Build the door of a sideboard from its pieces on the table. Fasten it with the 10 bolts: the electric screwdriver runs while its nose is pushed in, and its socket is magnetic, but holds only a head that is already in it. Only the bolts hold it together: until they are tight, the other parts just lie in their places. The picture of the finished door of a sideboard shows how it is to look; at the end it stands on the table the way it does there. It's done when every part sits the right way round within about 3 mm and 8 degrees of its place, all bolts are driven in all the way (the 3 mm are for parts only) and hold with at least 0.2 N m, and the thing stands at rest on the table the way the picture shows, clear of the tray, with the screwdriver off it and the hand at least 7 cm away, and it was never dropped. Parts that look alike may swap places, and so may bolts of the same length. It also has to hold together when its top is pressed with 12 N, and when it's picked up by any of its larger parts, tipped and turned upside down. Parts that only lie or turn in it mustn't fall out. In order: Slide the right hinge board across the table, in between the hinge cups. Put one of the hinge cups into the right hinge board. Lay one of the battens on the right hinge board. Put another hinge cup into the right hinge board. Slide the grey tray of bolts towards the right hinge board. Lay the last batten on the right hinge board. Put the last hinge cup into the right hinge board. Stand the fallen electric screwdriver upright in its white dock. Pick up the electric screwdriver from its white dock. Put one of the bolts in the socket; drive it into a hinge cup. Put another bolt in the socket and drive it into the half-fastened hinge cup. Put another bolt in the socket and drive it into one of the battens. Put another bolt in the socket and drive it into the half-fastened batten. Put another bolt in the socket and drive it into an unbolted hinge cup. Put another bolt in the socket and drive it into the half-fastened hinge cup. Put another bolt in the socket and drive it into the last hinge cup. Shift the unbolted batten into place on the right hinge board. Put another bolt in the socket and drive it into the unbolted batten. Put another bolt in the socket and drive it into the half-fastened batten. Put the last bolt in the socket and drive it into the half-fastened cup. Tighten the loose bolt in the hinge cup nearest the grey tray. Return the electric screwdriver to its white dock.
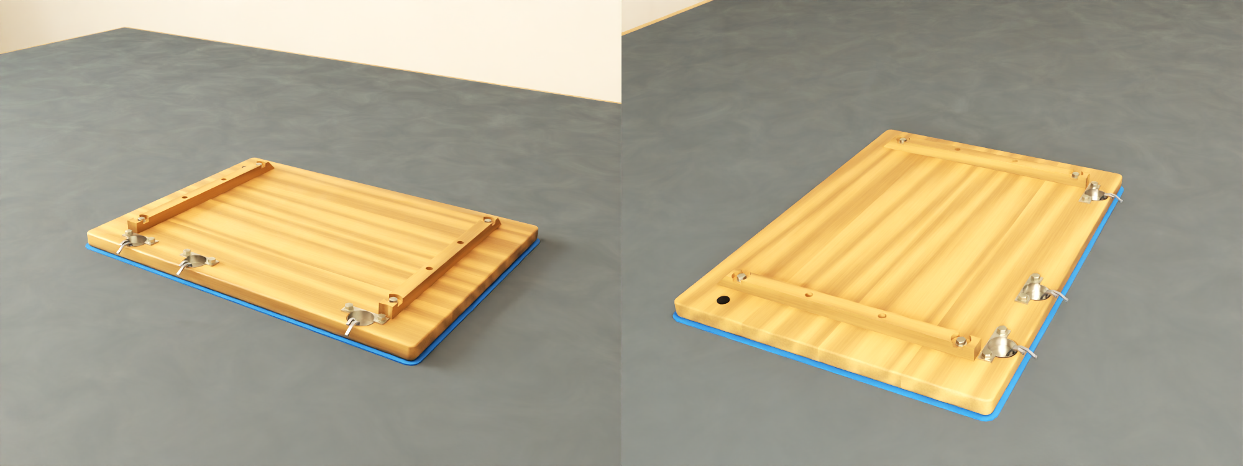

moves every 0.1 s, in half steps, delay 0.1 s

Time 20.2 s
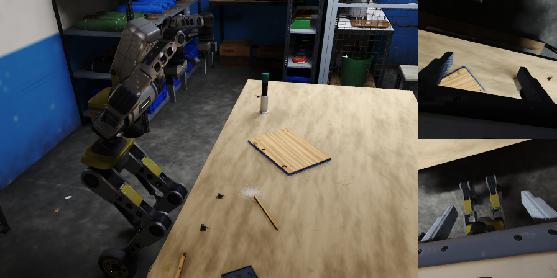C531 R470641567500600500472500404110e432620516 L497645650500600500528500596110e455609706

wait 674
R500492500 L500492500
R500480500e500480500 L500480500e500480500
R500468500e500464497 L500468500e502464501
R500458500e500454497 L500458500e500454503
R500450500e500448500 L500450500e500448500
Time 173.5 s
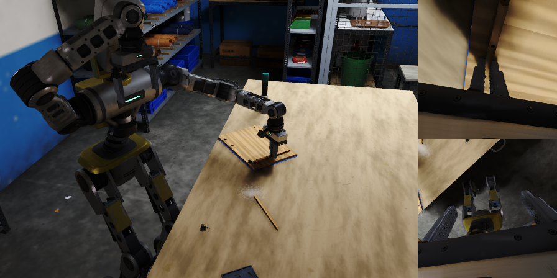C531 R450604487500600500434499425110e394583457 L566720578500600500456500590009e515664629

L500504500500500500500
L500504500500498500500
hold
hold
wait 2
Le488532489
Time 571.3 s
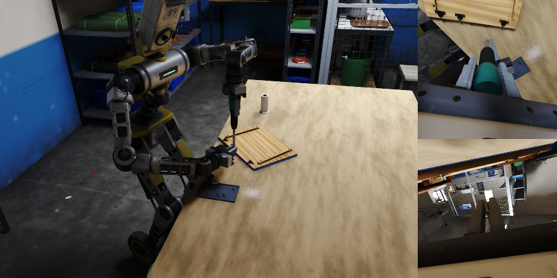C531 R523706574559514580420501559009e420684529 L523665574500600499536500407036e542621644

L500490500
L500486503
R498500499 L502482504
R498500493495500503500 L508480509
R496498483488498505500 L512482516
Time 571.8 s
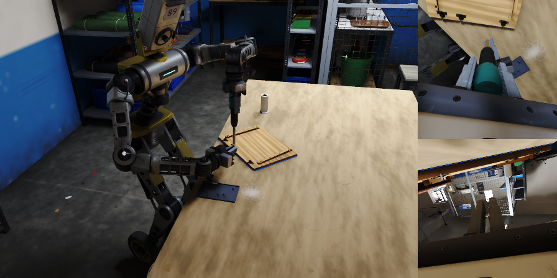C531 R523706574559514580420500559009e420684529 L524662575500600499536500407036e541620644

R494498471478498507500 L519486530
R489498458468496512500 L526492544
R487500446460494515507 L531498556500502500500
R483500435453492517500 L535504566
R481502428449492519500 L538508575e523508576
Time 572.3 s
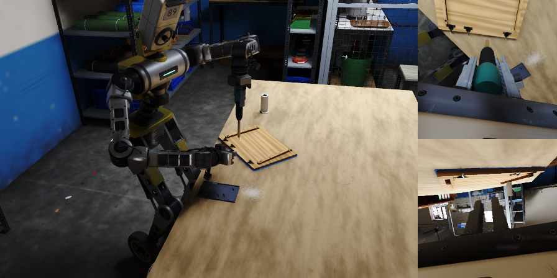C531 R521706563553542574417509555016e420674522 L530660586500600499536499407036e545620654

R481504425447490520500 L539510582
R481504422449488522506 L540510585503502500500
R481506422448486523500 L538512587
R479510421449484525500 L538512587e503512591
R479512421451484526500 L541510587500502500500
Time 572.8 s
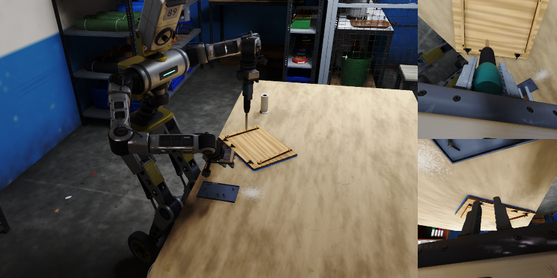C531 R516707542534581547409516538022e424657516 L540664609500600500535500406036e550625677

R479514421452484527508 L540510585
R479516423455482527500 L540512585
R481518430459484525500 L536514580
R484522443465486522500 L530518566501502498500
R487524457474490517500 L523522550
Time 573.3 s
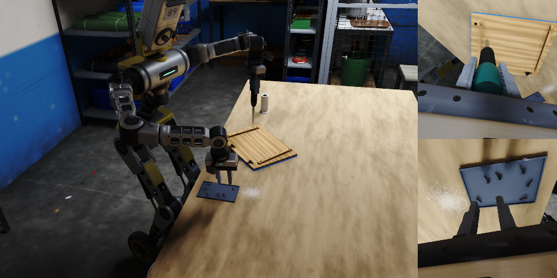C531 R511712521508599512402506519030e434649517 L550668632500600500534500406036e547630701

R492524469482494511500 L517524536
R497520482489496506500 L510524522
R498516493 L504520511
R500510500 L500516503
L500508500
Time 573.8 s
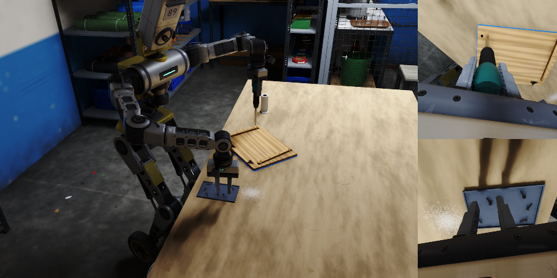C531 R509717515500600500401500514030e438649519 L553674640500600500533500406036e543633709

L500502500
R499500502 L500500500
hold
hold
hold
hold
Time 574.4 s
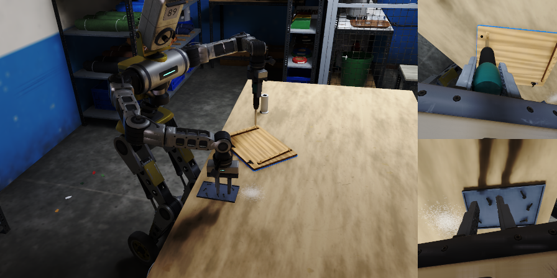C531 R509717515500600500401500514030e438649519 L554675640500600500533500406036e543634710

hold
hold
hold
hold
hold
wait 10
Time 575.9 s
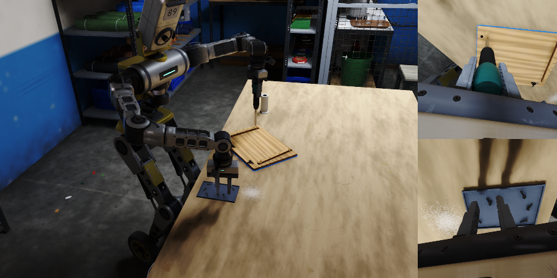C531 R509717515500600500401500514030e438649519 L554675640500600500533500406036e543634710

hold
hold
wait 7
R500502500500498500500
R500504500500494500500 L502500501
R500506500500488500487 L503502503
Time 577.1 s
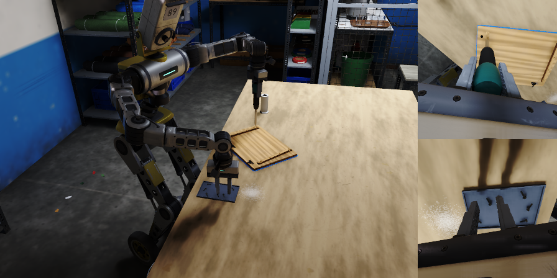C531 R509717515500600500401500513030e438649519 L554675640500600500533500406036e543634710

R500510500500478500500 L505504504
R502516501500470500493 L503506503
R502518501500470500500 L503506500
R500516500500476500500 L501504498
R500514500500484500500
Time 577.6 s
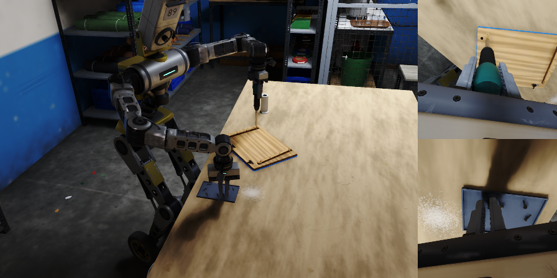C531 R510721515500600500400500490010e439651519 L554677640500600500533500406036e543634710

R500514500
R500510500500498500500 L500498500
hold
R500502500500500500490 L502498501
hold
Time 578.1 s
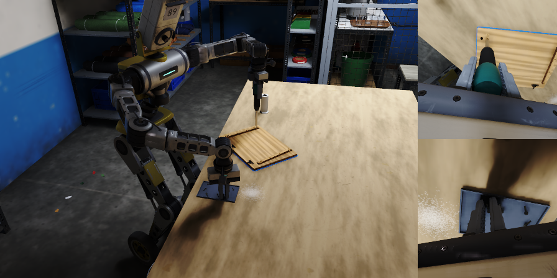C531 R510723515500600500401500485002e439652520 L555677640500600500533500406036e543634710

hold
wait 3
L497500500
hold
L498500499
hold
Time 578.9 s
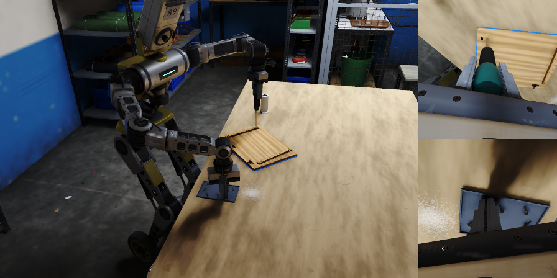C531 R510723515500600500401500485002e439652520 L554678640501600500533500406036e543634710

L501500498
L501500498
hold
L500500500
hold
hold
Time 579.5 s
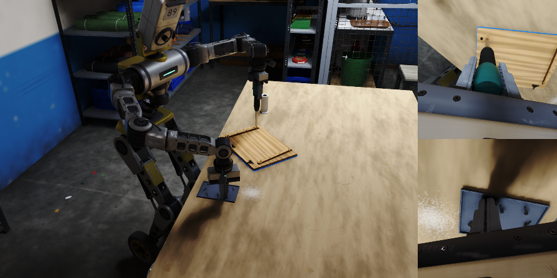C531 R510723515500600500401500485002e439652520 L554678640500600500533500406036e543635710

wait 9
L500504500
L500510500
L500514500
L500516500
L500518500
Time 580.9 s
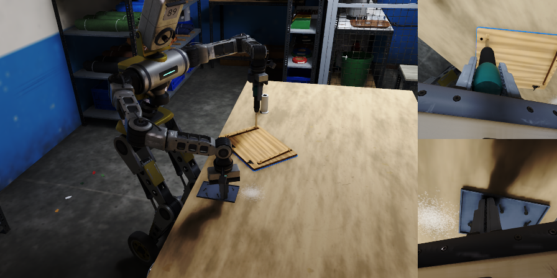C531 R510723515500600500401500485002e439652520 L554680640500600500533500406036e543635710

hold
hold
hold
L502510501
hold
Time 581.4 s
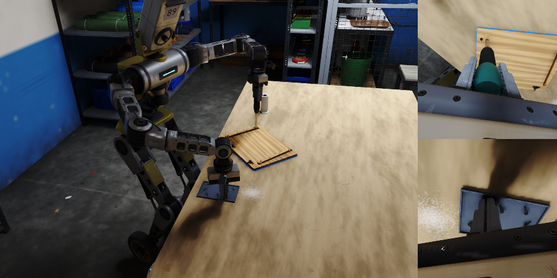C531 R510723515501600500401501485002e439652520 L554681640500600500533500406036e543635710

hold
L500508500
L498510499
L501510498
hold
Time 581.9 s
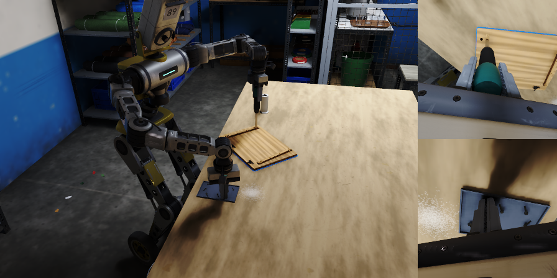C531 R510723515500600500401500485002e439652520 L554681640501600500533500406036e543636710

L502508501
hold
hold
hold
L500508500
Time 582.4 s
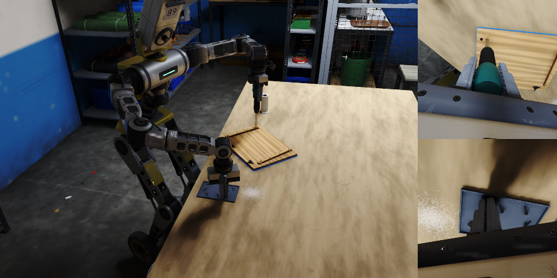C531 R510723515500600500401500485002e439652520 L554681640500600500533500406036e543636711

Le502548494
L500510500
hold
L500506500
hold
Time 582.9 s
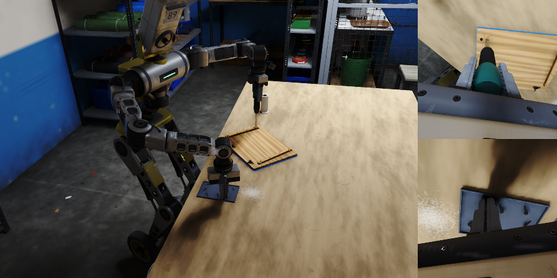C531 R510723515500600500401500485002e439653519 L554681640500600500533500406036e544641709

R500500500 L500510500
R500496500
R503490503
R503480508505504497500
R505472518511506494500 L502510501
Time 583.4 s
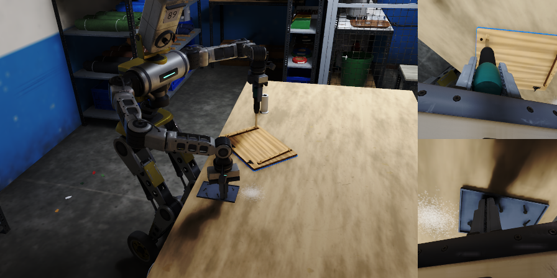C531 R510722516500600500401500485002e439653519 L554681640501600500533500406036e544641709

R509468529518510489500
R513468543524516484500
R515470556533520481500
R519472567540524479500 L500510500
R520474574545526479500
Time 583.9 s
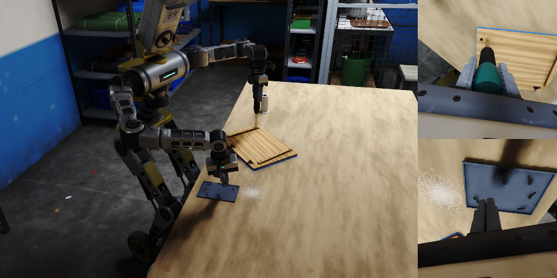C531 R512713527516596522401516502002e431654517 L554681640500600500533500406036e544642710

R522478575548524478500
R522480575550524480500
R519480575553522482500 L500510500
R519482575554520484500
R519488572554520484500
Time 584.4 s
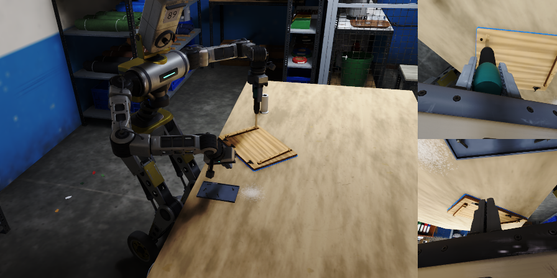C531 R517707548540572557409524534002e423663517 L554682640500600500533500406036e544642710

R519490572556518485500
R517492571554514487500 L500510500
R516496567552512490500
R514500557548510491500
R511504545539506492500 L500510500
